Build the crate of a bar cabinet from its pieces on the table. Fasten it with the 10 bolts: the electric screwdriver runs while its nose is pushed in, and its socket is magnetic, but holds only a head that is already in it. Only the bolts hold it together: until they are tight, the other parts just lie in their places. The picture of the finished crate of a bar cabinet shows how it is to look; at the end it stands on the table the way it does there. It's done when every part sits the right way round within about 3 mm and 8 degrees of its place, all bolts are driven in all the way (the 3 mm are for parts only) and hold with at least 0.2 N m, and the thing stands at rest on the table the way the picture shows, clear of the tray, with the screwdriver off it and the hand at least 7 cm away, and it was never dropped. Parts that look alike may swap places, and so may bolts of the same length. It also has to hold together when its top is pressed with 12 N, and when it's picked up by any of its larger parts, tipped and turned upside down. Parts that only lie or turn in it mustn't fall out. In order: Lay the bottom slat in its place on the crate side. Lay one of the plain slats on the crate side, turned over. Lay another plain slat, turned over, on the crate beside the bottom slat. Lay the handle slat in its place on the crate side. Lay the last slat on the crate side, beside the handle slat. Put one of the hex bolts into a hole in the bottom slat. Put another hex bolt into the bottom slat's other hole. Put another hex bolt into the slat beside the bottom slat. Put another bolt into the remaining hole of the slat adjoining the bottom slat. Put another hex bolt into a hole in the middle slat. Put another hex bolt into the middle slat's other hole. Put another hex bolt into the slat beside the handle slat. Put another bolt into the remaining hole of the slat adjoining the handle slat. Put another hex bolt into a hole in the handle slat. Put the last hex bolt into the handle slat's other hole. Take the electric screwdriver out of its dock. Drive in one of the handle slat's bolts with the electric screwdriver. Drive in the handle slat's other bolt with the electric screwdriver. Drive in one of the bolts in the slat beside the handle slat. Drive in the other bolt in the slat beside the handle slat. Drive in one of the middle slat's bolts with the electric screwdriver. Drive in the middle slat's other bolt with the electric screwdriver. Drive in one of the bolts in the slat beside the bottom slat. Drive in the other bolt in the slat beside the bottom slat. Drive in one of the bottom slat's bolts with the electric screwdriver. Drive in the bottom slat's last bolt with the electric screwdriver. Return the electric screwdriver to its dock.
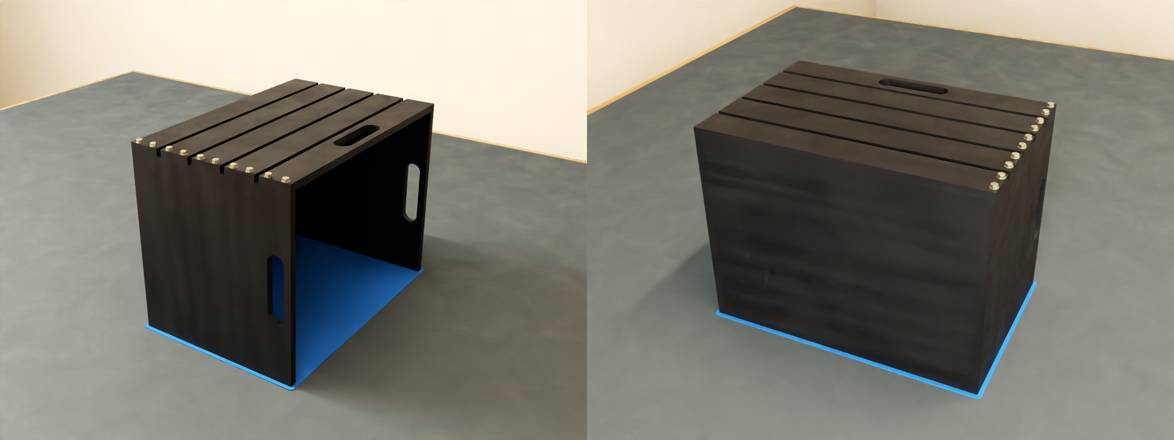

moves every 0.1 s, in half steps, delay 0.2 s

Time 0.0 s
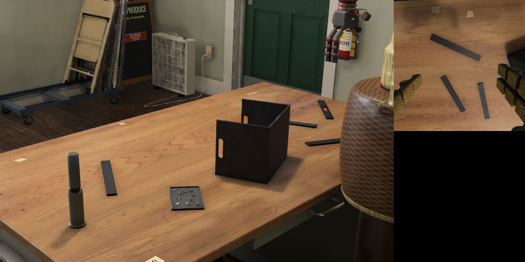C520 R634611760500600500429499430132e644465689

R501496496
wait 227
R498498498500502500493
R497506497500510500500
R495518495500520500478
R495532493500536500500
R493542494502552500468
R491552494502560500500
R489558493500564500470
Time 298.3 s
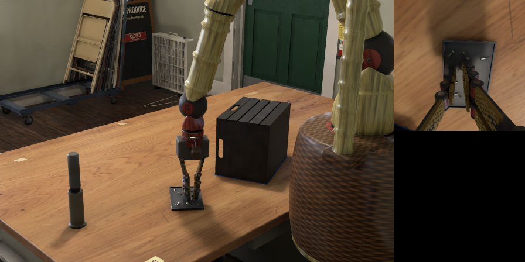C520 R499686632499600500402499482012e536519619

hold
hold
R502496500498500500488
hold
R502498500500500500500
hold
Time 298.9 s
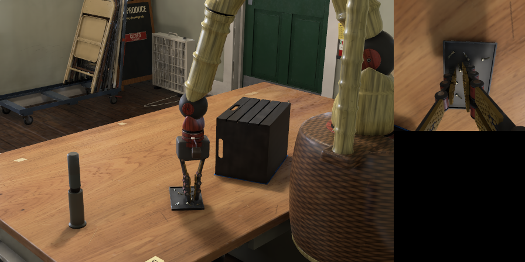C520 R499686632499600500402499482012e536519619

hold
hold
hold
hold
hold
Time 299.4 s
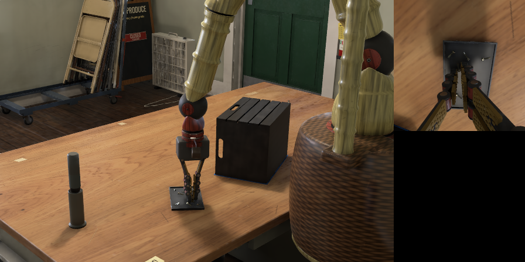C520 R499686632499600500402499482006e536519620

hold
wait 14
R502494500
R502478500
R504456501
R513430505500506500500
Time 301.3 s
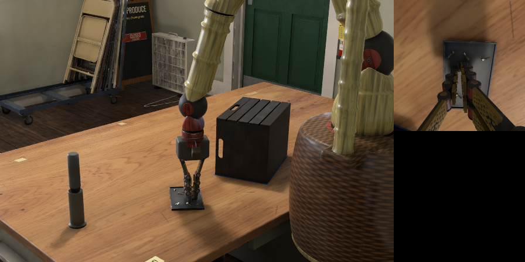C520 R499685632499600500402499482005e537518619

R524412510500514500500
R531404517500520498500
R531400524498524498500
R529396527498524498500
R531394528500524498500
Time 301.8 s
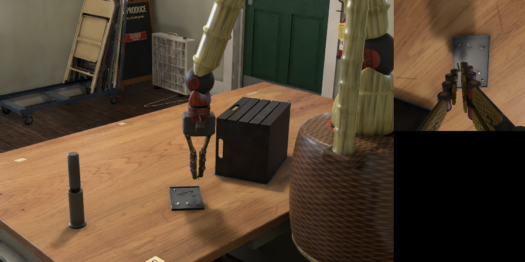C520 R504666635499600501400499493005e547504618

R535396525500524498500
R538398521498524498500
R543402526499524496500
R549412536501526496500
R566442552500526498500
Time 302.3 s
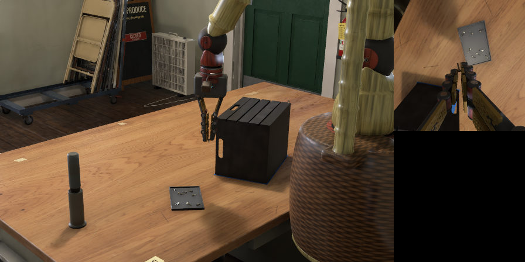C520 R512639642499600500401499515005e567486614

R583472566500524498500
R593492571500524498500
R593498571500524498500
R591506568501524496500
R590510566501524496500
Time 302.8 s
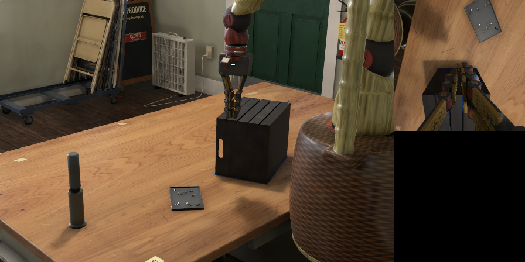C520 R531628657499600500407499537005e582478615

R582514562503522497500
R574518554502520498500
R553522537502514498500
R528522519502508498500
R511514507
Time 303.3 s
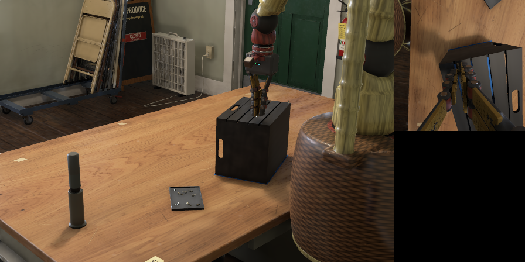C520 R552632673499600500416500555005e589479622

R504504501
hold
hold
hold
hold
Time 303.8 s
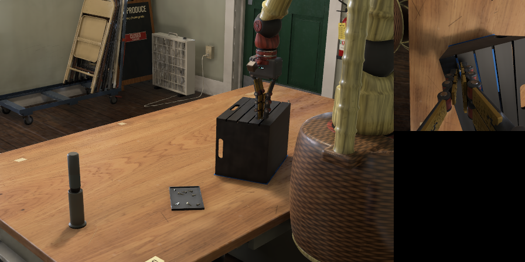C520 R554635674500600501417500556005e589480624

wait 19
R502498498
R502502500500494500500
R502506502500492500500
R502504502500494500500
R504502501
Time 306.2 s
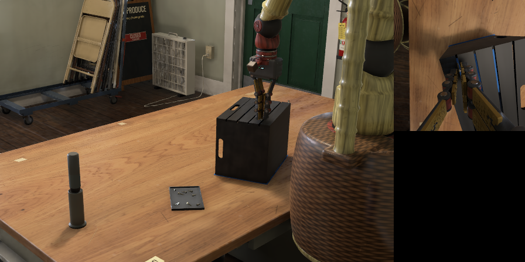C520 R554636674500600501416500555005e588480625

hold
hold
hold
hold
hold
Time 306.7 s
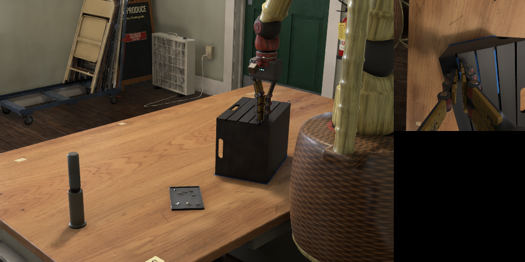C520 R554637675500600501415500553005e588481626

hold
hold
R502498498
R502500498
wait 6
R502498500500500500514
R502498500500500500505
hold
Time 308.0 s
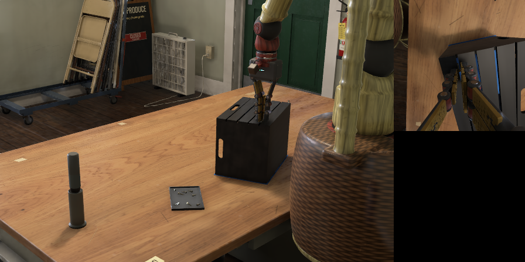C520 R554637675500600501415500553005e588481626

hold
R502496498
hold
hold
hold
